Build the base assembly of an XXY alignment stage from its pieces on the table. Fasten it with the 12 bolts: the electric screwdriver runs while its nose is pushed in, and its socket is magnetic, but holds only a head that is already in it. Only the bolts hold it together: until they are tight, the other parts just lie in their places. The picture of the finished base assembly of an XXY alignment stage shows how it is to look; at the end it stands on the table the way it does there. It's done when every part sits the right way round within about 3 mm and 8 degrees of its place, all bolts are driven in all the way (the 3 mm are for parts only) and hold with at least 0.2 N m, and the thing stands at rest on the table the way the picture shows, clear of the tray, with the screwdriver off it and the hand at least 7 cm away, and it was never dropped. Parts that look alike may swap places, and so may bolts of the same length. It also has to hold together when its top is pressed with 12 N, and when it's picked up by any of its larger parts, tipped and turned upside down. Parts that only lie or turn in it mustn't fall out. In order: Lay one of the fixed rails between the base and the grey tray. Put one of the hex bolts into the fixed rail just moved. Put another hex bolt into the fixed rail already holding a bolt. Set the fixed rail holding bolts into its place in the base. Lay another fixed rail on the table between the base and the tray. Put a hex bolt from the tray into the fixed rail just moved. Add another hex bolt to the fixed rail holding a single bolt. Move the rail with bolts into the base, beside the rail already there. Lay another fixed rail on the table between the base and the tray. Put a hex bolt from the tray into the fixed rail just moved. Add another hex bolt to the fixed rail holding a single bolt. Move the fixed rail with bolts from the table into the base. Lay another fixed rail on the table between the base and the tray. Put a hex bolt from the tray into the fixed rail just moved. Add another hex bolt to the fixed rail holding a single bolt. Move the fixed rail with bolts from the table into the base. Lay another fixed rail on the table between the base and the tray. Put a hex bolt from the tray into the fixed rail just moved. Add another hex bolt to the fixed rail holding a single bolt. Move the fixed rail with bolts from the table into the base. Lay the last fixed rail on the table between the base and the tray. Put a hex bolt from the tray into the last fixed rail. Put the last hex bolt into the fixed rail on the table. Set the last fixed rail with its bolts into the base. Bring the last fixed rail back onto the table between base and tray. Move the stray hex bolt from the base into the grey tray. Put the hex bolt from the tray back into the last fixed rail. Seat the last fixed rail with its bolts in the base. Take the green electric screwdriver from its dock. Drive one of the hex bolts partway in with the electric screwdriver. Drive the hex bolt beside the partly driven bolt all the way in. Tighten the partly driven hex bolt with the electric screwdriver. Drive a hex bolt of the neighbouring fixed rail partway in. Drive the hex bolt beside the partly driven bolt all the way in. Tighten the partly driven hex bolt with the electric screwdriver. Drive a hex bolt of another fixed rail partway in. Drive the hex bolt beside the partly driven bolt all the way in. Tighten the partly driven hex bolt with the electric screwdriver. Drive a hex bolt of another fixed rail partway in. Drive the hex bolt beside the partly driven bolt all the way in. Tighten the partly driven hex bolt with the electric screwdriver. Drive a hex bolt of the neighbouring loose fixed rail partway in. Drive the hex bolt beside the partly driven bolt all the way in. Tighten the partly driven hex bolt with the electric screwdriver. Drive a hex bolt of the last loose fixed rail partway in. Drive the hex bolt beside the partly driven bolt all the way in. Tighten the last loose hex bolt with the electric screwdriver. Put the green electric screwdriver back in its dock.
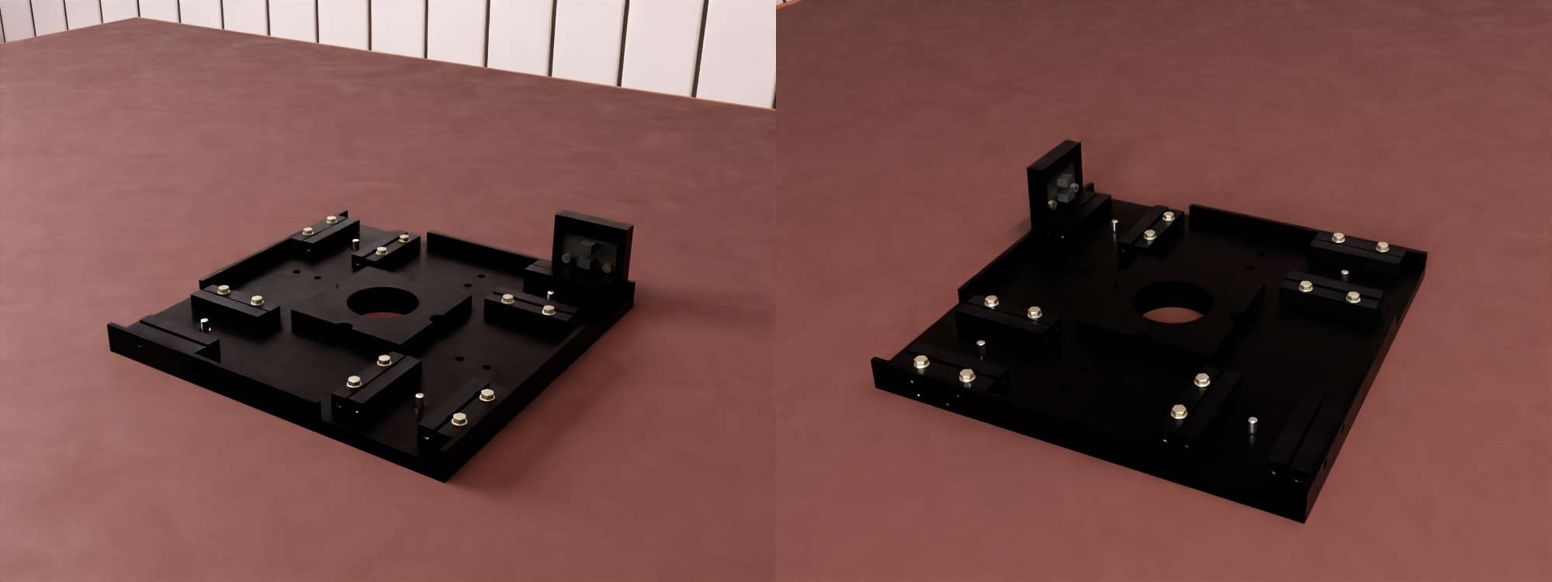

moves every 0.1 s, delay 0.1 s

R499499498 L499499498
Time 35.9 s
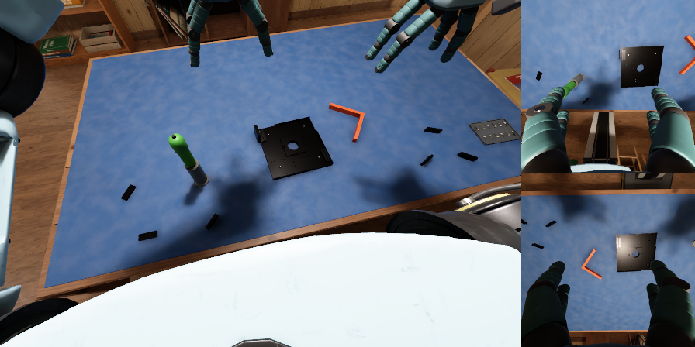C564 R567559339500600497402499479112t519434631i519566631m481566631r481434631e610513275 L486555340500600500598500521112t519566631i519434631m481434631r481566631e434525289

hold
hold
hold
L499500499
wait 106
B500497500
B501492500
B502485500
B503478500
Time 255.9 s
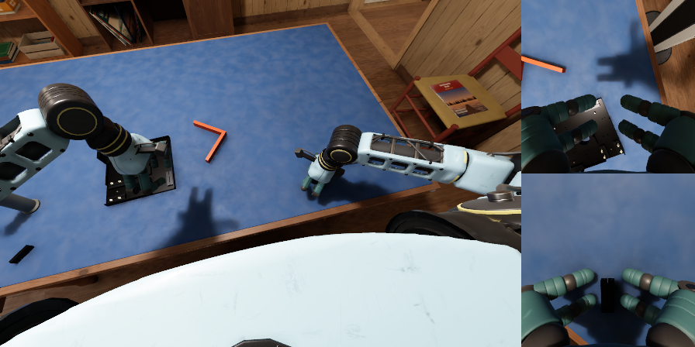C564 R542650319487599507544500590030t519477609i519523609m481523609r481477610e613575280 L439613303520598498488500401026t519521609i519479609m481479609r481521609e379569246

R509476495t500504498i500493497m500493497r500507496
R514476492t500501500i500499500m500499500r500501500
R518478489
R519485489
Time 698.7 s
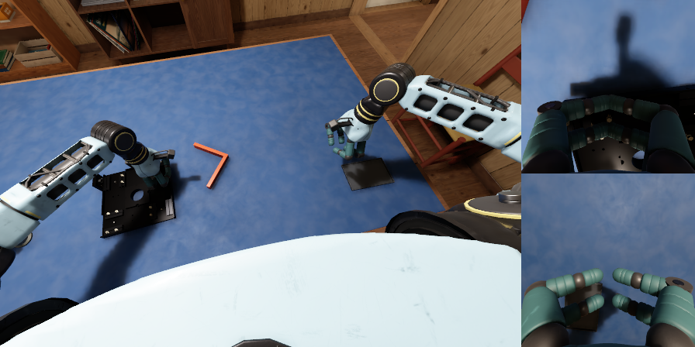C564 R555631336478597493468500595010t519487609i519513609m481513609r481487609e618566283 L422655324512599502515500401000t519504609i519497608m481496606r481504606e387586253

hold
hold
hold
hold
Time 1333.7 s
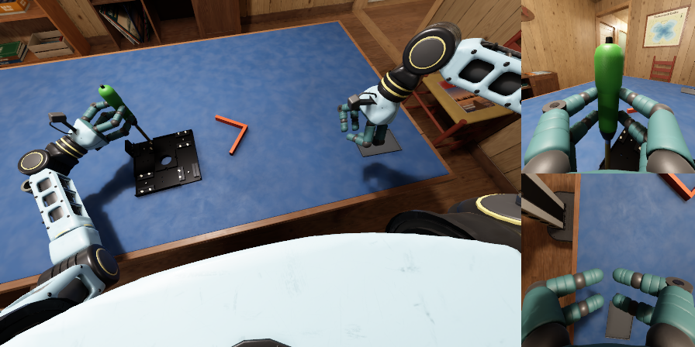C564 R555607328473596491468500595009t519487609i519513609m481513609r481487609e621551274 L402608349562497579579500438022t519519630i519481630m481481630r481519631e415609245

L500507499
L500507499
L500508499
L500509499
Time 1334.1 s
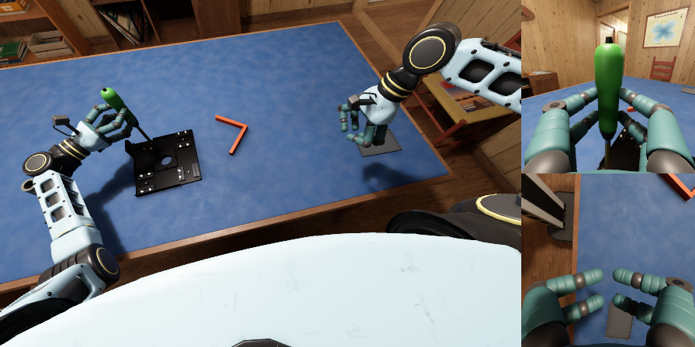C564 R555607328473596491468499595009t519487609i519513609m481513609r481487609e621551274 L402610349562496579579500438022t519519630i519481630m481481630r481519631e415608246

L500506499
hold
L500504499r501458471
L500505500
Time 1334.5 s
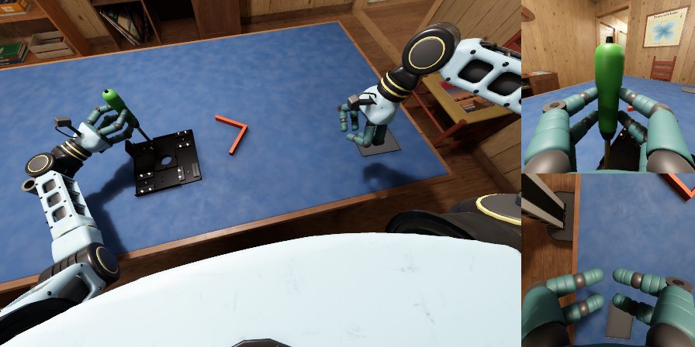C564 R555607328473596491468499595009t519487609i519513609m481513609r481487609e620551275 L401611349562496579579500438022t519519630i519481630m481481631r481519630e415608247

Lt499473487
L500505499
Li501540475
hold
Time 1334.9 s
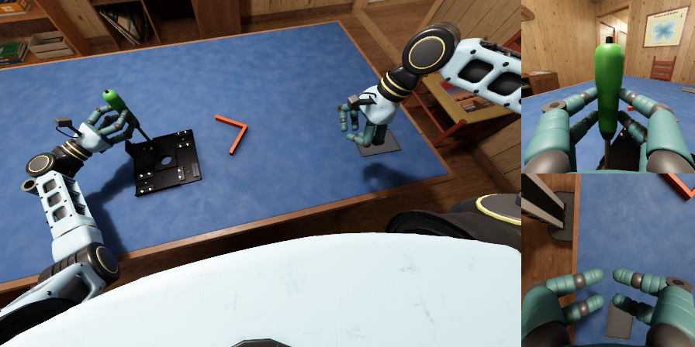C564 R555607328473596491468499595009t519487609i519513609m481513609r481487609e620551274 L401612349562496579579500438022t518519630i519481630m481481631r481519630e415608247

hold
L500505499
hold
L500505499
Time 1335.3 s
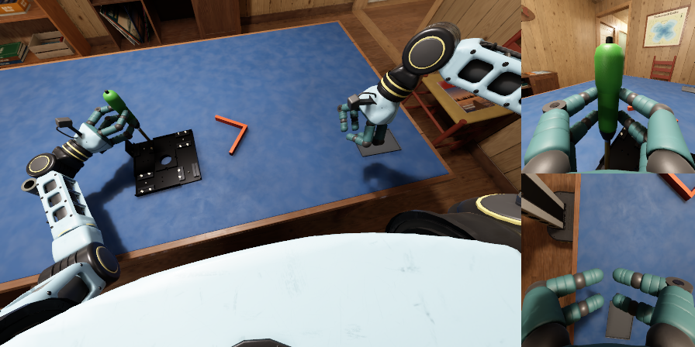C564 R555607328473596491468499595009t519487609i519513609m481513609r481487609e620551274 L401612349562496579579500438022t518519630i519481630m481481631r481519630e415608247

hold
hold
L500506499
hold
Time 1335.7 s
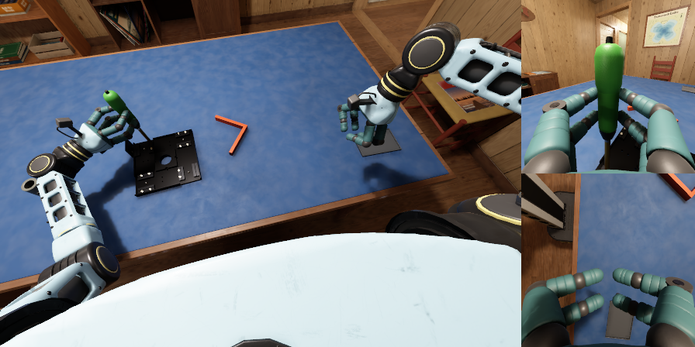C564 R555607328473596491468499595009t519487609i519513609m481513609r481487609e620551275 L401612349562496579579500438022t518519630i519481630m481481631r481519630e415608247

hold
hold
hold
hold
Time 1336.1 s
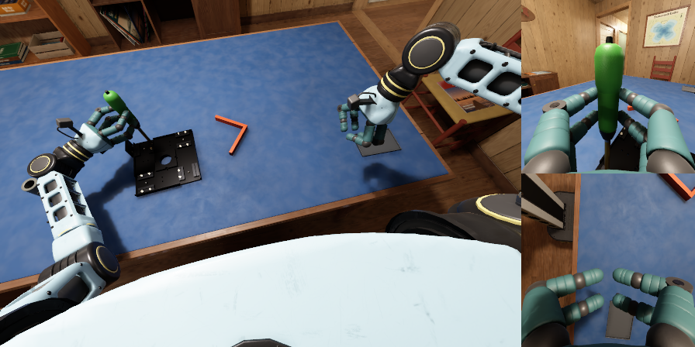C564 R555607328473596491468499595009t519487609i519513609m481513609r481487609e620551275 L401612349562496579579500438022t518519630i519481630m481481631r481519630e415608247

hold
hold
Le506501505
L500504499
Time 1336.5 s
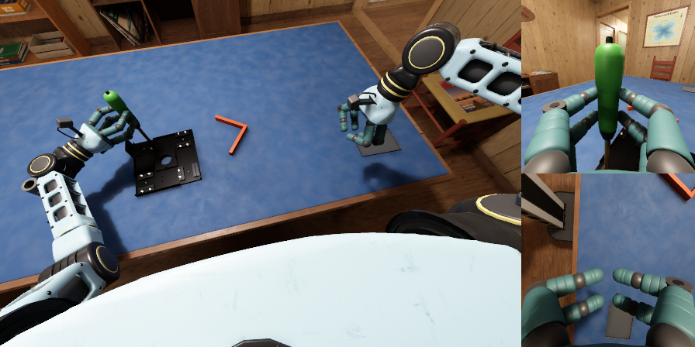C564 R555607328473596491468499595009t519487609i519513609m481513609r481487609e620551275 L401612349562496579579500438022t518519630i519481630m481481631r481519630e415608247

L500503499
L500500499
L500497499
L500493498
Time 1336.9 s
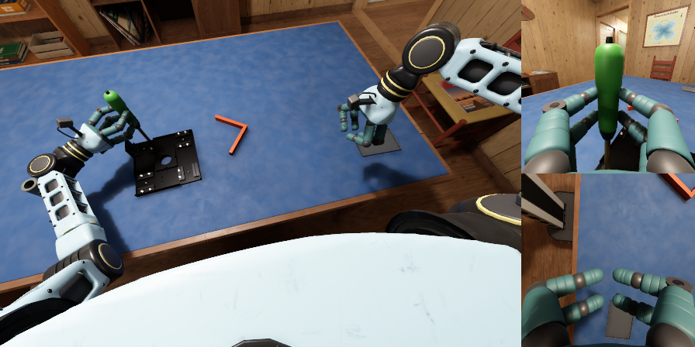C564 R555607328473596491468499595009t519487609i519513609m481513609r481487609e620551275 L401612349562497579579500438022t518519630i519481630m481481631r481519630e416608248

L500490498
L501489496
L502487492
L503489488m500541473
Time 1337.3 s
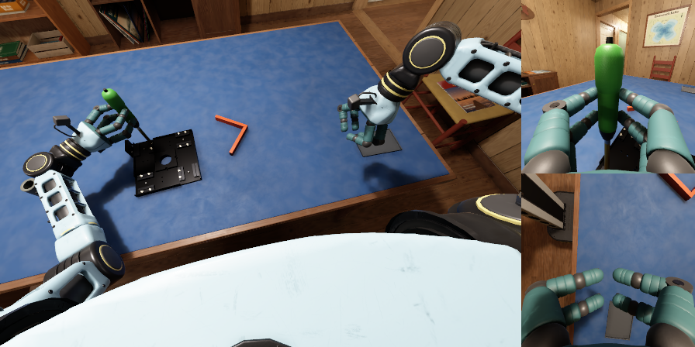C564 R555606328473596491468500595009t519487609i519513609m481513609r481487609e621551274 L402610349562497579579500438022t518519630i519481630m481481631r481519630e417609247

L504492485
L505495485r500458472
L504497487
L503498491
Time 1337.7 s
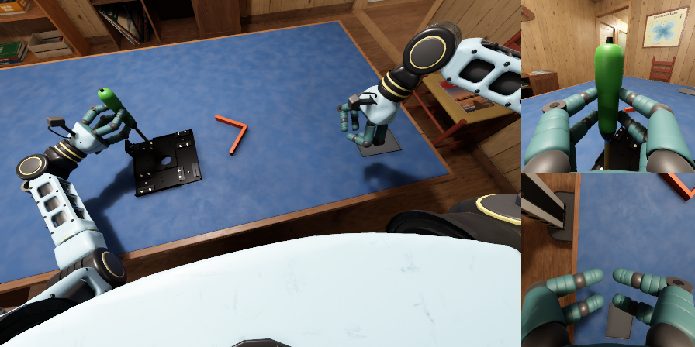C564 R555606328473596491468500595009t519487609i519513609m481513609r481487609e621551274 L403608345561497579579500439022t518519630i519481630m481481631r481519630e419611242

hold
L501499497
hold
hold
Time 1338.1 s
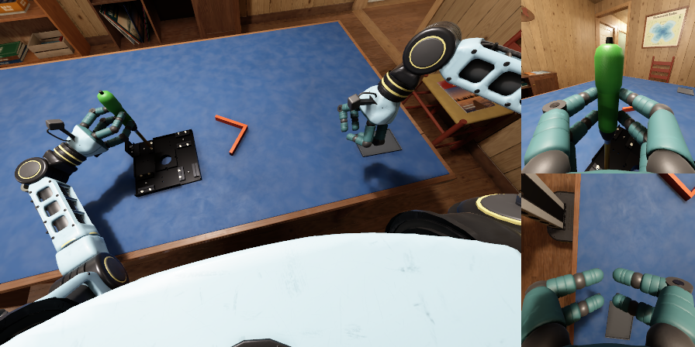C564 R555606328473596491468500595009t519487609i519513609m481513609r481487609e621551274 L403607343562497579579500438022t518519630i519481630m481481631r481519630e419611242

hold
hold
hold
hold
Lt501473487
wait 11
Lm500542473
hold
hold
hold
Lt499474488
hold
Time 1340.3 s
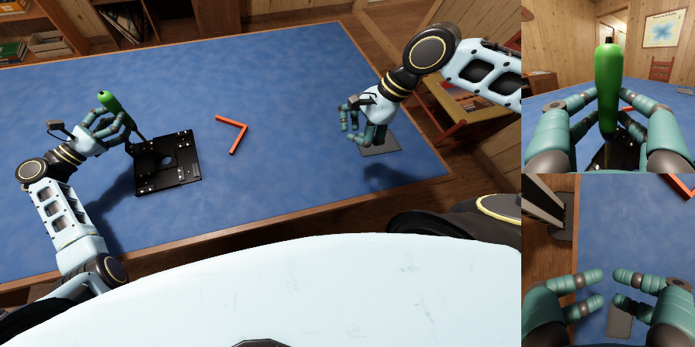C564 R555607328473596491468500595009t519487609i519513609m481513609r481487609e621551274 L404607343562497579579500438022t519519630i519481630m481481631r481519630e419611241

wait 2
L500500499
L500502499
L500505499500500499500
L501506499
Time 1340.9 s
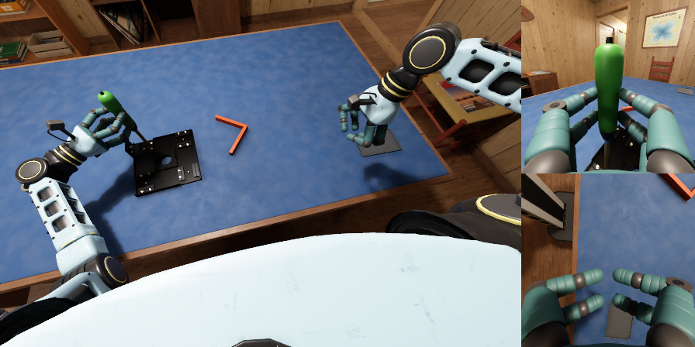C564 R555607328473596491468500595009t519487609i519513609m481513609r481487609e621551274 L403608343562497579579500438022t518519630i519481630m481481631r481519630e419611242

L501507498
L500507498
L500507498
L500508499
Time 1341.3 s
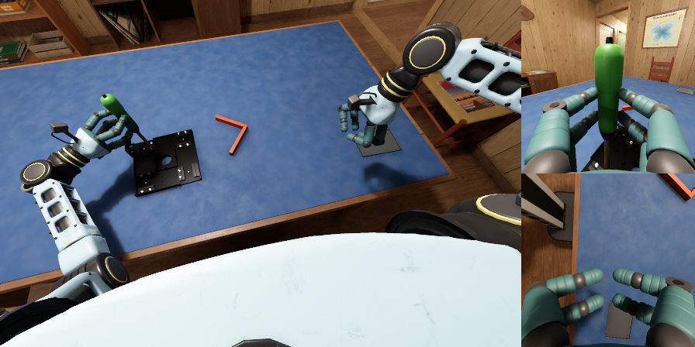C564 R555606328473596491468500595009t519487609i519513609m481513609r481487609e621551274 L404610343562496579579499438022t518519630i519481630m481481631r481519630e420611242

L500508499
Lm500542472
hold
hold
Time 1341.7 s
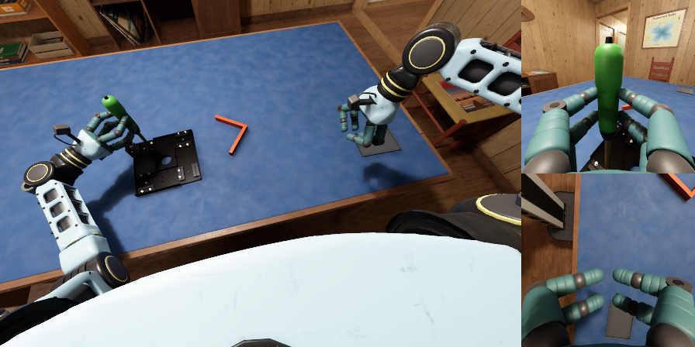C564 R555607328473596491468499595009t519487609i519513609m481513609r481487609e620551275 L403611343562496579579499438022t518519630i519481630m481481631r481519630e419611242

hold
Lt500473487
L500505500
hold
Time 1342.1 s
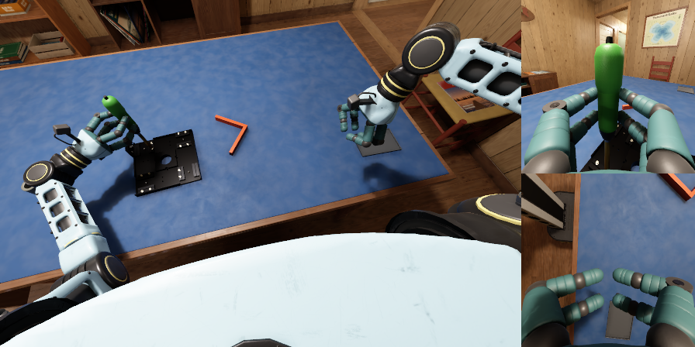C564 R555607328473596491468500595009t519487609i519513609m481513609r481487609e620551275 L403612344562496579579500438022t518519630i519481630m481481631r481519630e419611243

L500504499
hold
hold
L500505499
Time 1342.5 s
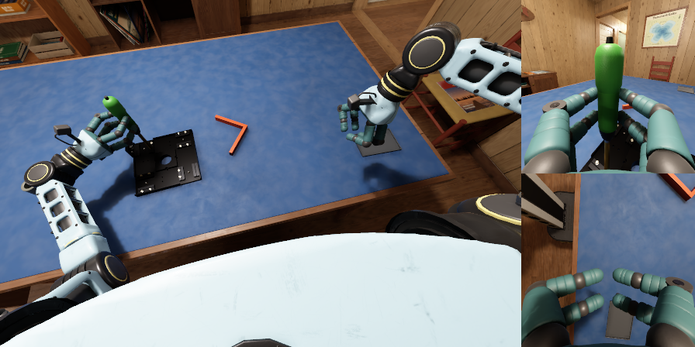C564 R555607328473596491468499595009t519487609i519513609m481513609r481487609e620551274 L403612343562496579579500438022t518519630i519481630m481481631r481519630e419611243

hold
hold
L500505499
L500505499
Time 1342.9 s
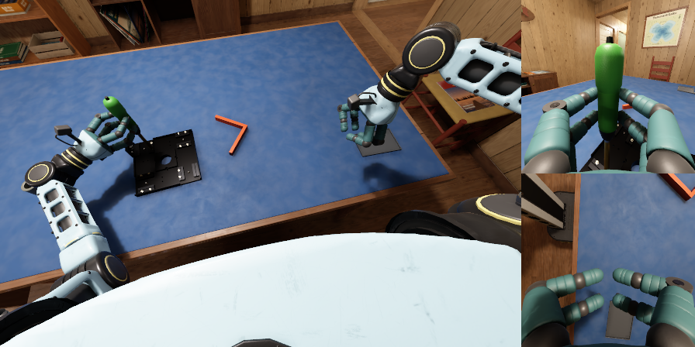C564 R555607328473596491468499595009t519487609i519513609m481513609r481487609e620551275 L403612343562496579579500438022t519519630i519481630m481481631r481519630e419611243

Li499540474
L500505499i499540474
Li499540474m499542472
L500505499i499540474m499542472
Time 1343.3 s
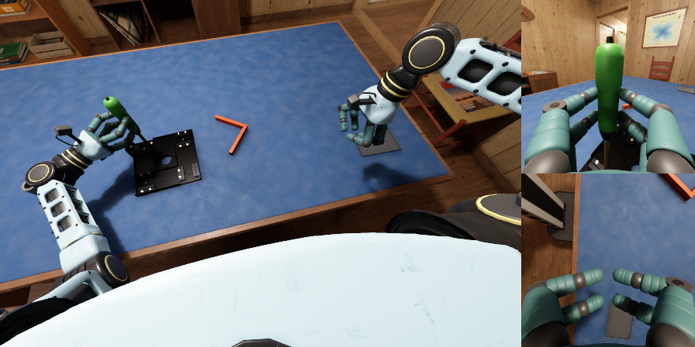C564 R555607328473596491468499595009t519487609i519513609m481513609r481487609e620551275 L403612344562496579579500438022t519519630i519481630m481481631r481519630e419611243

Li499540474m499542472r499459473
L500505499i499540474m499542472r499459473
Li499540474m499542472r499459473
L500505499i499540474m499542472r499459473
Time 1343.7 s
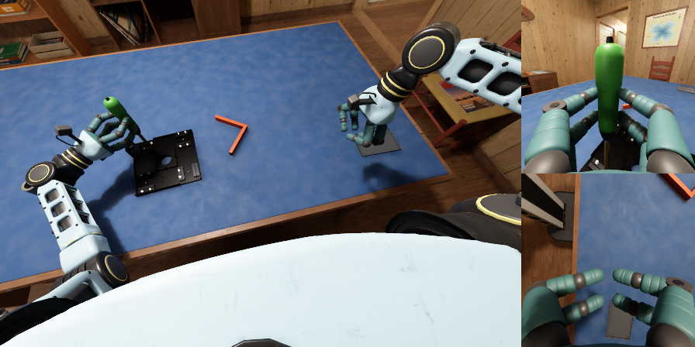C564 R555607328473596491468499595009t519487609i519513609m481513609r481487609e620551275 L403612344562496579579500438022t519519630i519481630m481481631r481519630e419611243

Li499540474m499542472r499459473
L500506499i499540474m499542472r499459473
Li499540474m499542472r499459473
L500505499t500474488i499540474m499542472r499459473
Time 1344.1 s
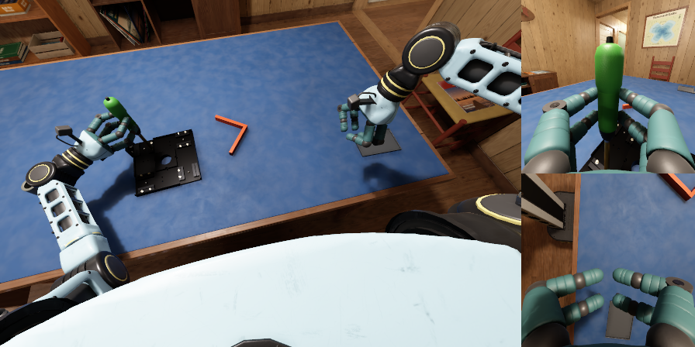C564 R555607328473596491468499595009t519487609i519513609m481513609r481487609e620551275 L403612344562496579579500438022t519519630i519481630m481481631r481519630e419611243

Li499540474m499542472r499459473
L500505499i499540474m499542472r499459473
Li499540474m499542472r499459473
Li499540474m499542472r499459473
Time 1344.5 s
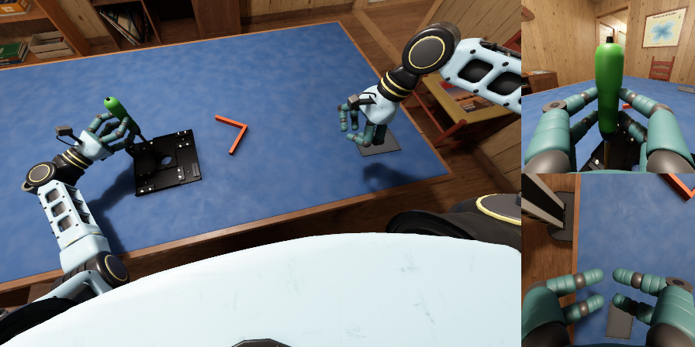C564 R555607328473596491468499595009t519487609i519513609m481513609r481487609e620551275 L403613344562496579579500438022t519519630i519481630m481481631r481519630e419611243

L500506499i499540474m499542472r499459473
Li499540474m499542472r499459473
Li499540474m499542472r499459473
Li499540474m499542472r499459473
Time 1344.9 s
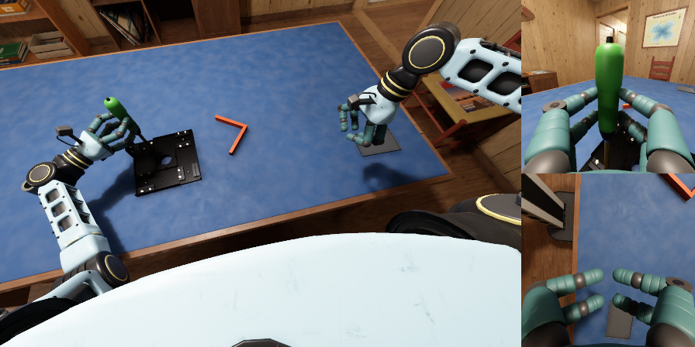C564 R555607328473596491468499595009t519487609i519513609m481513609r481487609e620551275 L403613344562496579579500438022t519519630i519481630m481481631r481519630e419611243

Li499540474m499542472r499459473
Li499540474m499542472r499459473
Li499540474m499542472r499459473
Li499540474m499542472r499459473
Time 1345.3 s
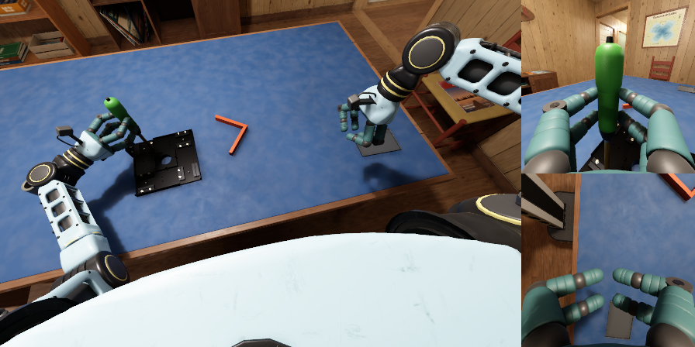C564 R555607328473596491468499595009t519487609i519513609m481513609r481487609e620551275 L403613344562496579579500438022t519519630i519481630m481481631r481519630e419611243

Li499540474m499542472r499459473
L500506498i499540474m499542472r499459473
Li499540474m499542472r499459473
Li499540474m499542472r499459473
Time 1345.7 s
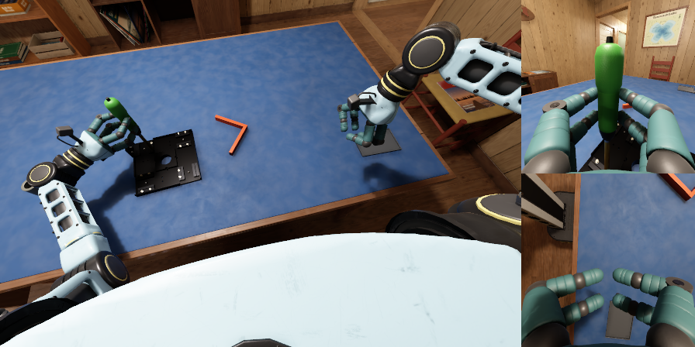C564 R555607328473596491468499595009t519487609i519513609m481513609r481487609e620551275 L403613344562496579579500438022t519519630i519481630m481481631r481519630e419611243

Li499540474m499542472r499459473
Li499540474m499542471r499459473
L500506499i499540474m499542471r499459473
Li499540474m499542471r499459473
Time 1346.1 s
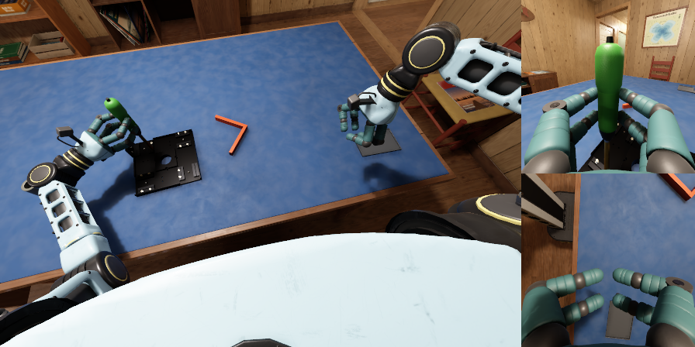C564 R555607328473596491468499595009t519487609i519513609m481513609r481487609e620551275 L403613344562496579579500438022t519519630i519481630m481481631r481519630e419611243

Li499540474m499542471r499459473
Li499540474m499542471r499459473
Li499540474m499542471r499459473
Li499540474m499542471r499459473
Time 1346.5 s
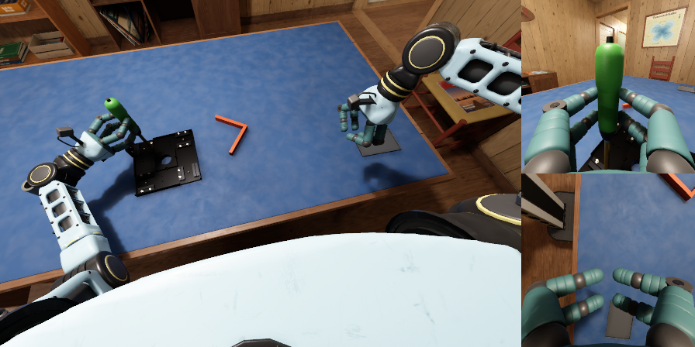C564 R555607328473596491468499595009t519487609i519513609m481513609r481487609e620551275 L403613344562496579579500438022t519519630i519481630m481481631r481519630e419611243

Li499540474r499459473
Lt500471487i499537477m499540474r499457472
Lt500472486i499538476m499540473r499457472
Li499538476m499540473r499457472
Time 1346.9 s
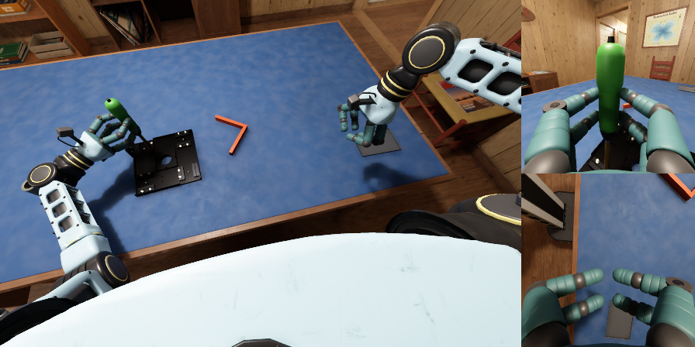C564 R555607328473596491468499595009t519487609i519513609m481513609r481487609e620551275 L403613344561496579579500439022t519521631i519482630m481482630r481520631e419611243

Li499538476m499540473r499458472
Li499538476m499541473r499458472
L500504499i499538476m499541473r499458472
L500502499i499538476m499541473r499458472
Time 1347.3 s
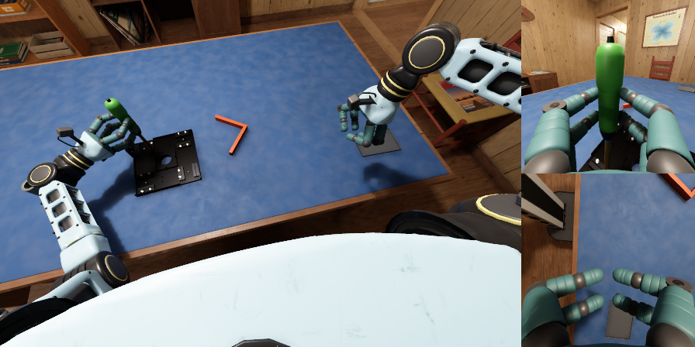C564 R555607328473596491468499595009t519487609i519513609m481513609r481487609e620551275 L403613344562496579579500438022t519520630i519482630m481482630r481520631e419611243

L500499499i499538476m499541473r499458472
L501495499i499539476m499541473r499458472
L501490498i499539476m499541473r499458472
L501487499i499539476m499541473r499458472
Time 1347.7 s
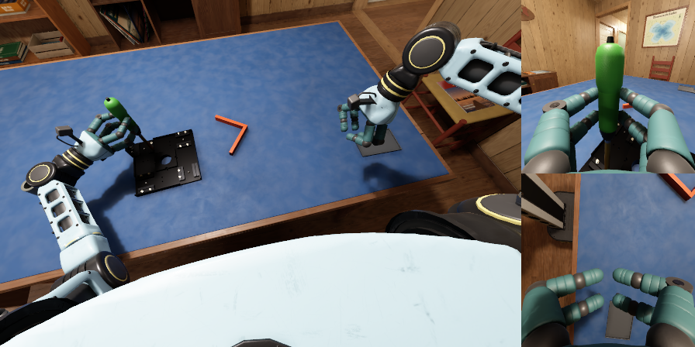C564 R555607328473596491468500595009t519487609i519513609m481513609r481487609e620551274 L403612343562497579579500438022t519520630i519482630m481481630r481520631e420611242

L499486501i499539475m499541472r499458472
L497486505t500473487i499539475m499541472r499458472
L496492510i499539475m499541472r499458472
L495497514i499539475m499541472r499458472
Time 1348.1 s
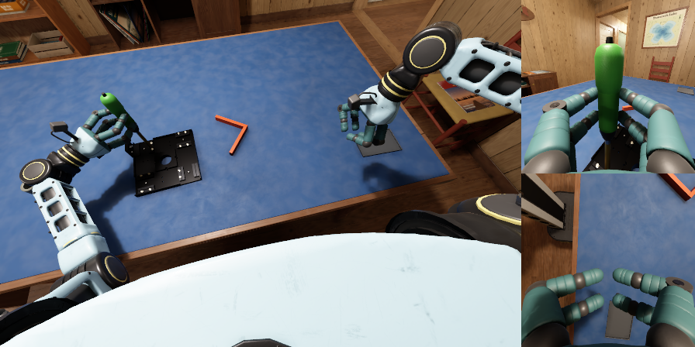C564 R555606327473596491468499595009t519487609i519513609m481513609r481487609e621550274 L403609344562497579579499438022t519520630i519481630m481481630r481519631e419611243

L496499514i499539475m499541472r499458472
L496501511i499539475m499541472r499458472
L498500506i499539475m499541472r499458472
Li499539475m499541472r499458472
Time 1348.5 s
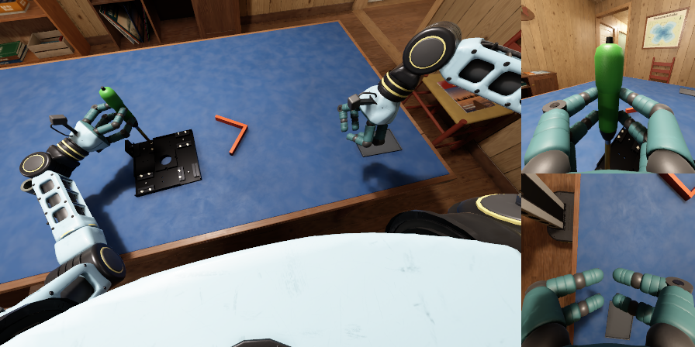C564 R555606328473596491468500595009t519487609i519513609m481513609r481487609e621551274 L402609348562496578579499438022t519520630i519481630m481481630r481519631e417609246

Li499539475m499541472r499458472
Li499539475m499541472r499458472
Li499539475m499541472r499458472
Li499539475m499541472r499458472
Li499539475m499541472r499458472
Li499539475m499541472r499458472
Li499539475m499541472r499458472
Li499539475m499541472r499458472
Li499539475m499541472r499458472
Li499539475m499541472r499458472
Li499539475m499541472r499458472
Li499539475m499541472r499458472
Li499539475m499541472r499458472
Li499539475m499541472r499458472
Li499539475m499541472r499458472
Li499539475m499541472r499458472
Li499539475m499541472r499458472
Li499539475m499541472r499458472
Li499539475m499541472r499458472
L500500499i499539475m499541472r499458472
L499502499501500501500i499539475m499541472r499458472
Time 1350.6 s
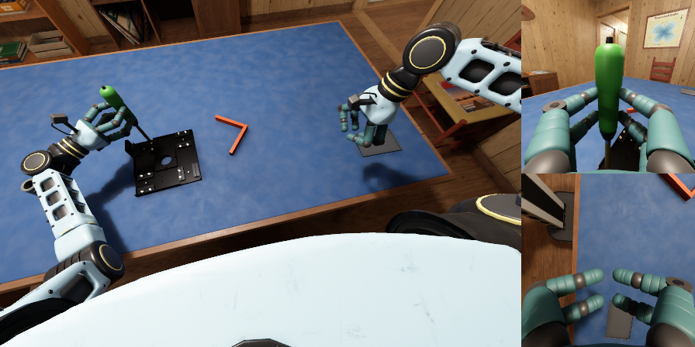C564 R555607328473596491468500595009t519487609i519513609m481513609r481487609e621551274 L402609349562497579579499438022t519520630i519481630m481481630r481519631e417609247

L499505499i499539475m499541472r499458472
L499506498i499539475m499541472r499458472
L500507498i499539475m499541472r499458472
L500507498i499539475m499541472r499458472
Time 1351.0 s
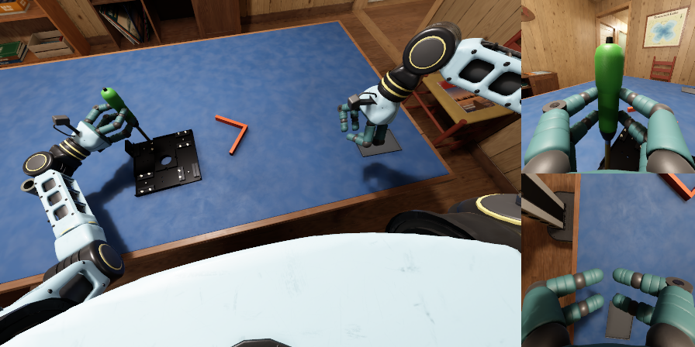C564 R555607328473596491468500595009t519487609i519513609m481513609r481487609e621551274 L401611349562496579579500438022t519520630i519481630m481481630r481519631e417609247

L500508499i499539475m499541472r499458472
L500509499i499539475m499541473r499458472
Li499539475m499541472r499458472
L500504499i499539475m499541472r499458472
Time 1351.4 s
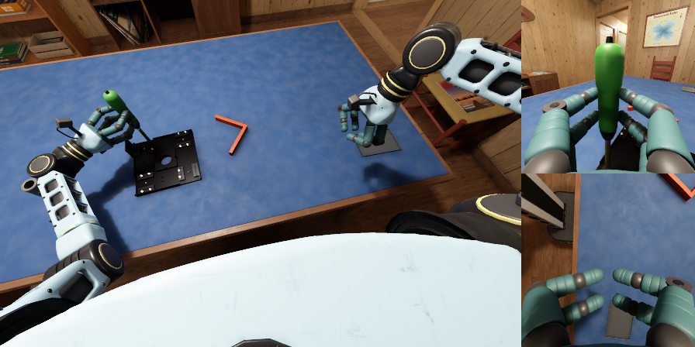C564 R555607328473596491468499595009t519487609i519513609m481513609r481487609e620551274 L401612349562496579579501438022t519520630i519481630m481481630r481519631e417608248

L500503499i499539475m499541473r499458472
L500504499i499539475m499541473r499458472
Li499539475m499541473r499458472
L500505499i499539475m499541472r499458472
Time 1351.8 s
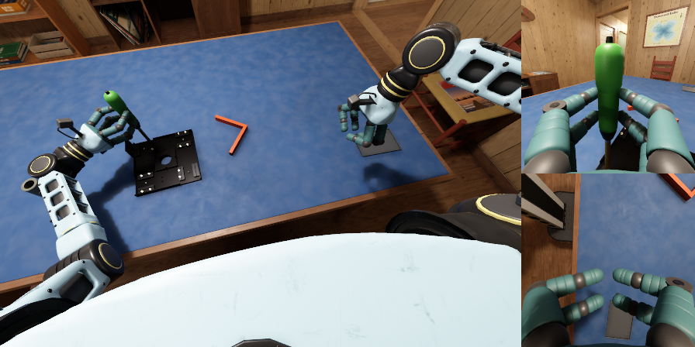C564 R555607328473596491468499595009t519487609i519513609m481513609r481487609e620551274 L401613349562496579579501438022t519520630i519481630m481481630r481519631e417608248

Li499539475m499541472r499458472
Li499539475m499541473r499458472
L500505499i499539475m499541473r499458472
Li499539475m499541473r499458472
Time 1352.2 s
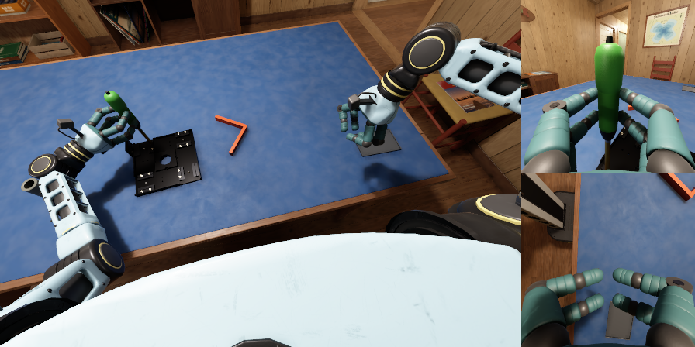C564 R555607328473596491468499595009t519487609i519513609m481513609r481487609e620551275 L401613349562496579579501438022t519520630i519481630m481481630r481519631e417608248

Li499539475m499541473r499458472
Li499539475m499541473r499458472
L499505499i499539475m499541472r499458472
Li499539475m499541473r499458472
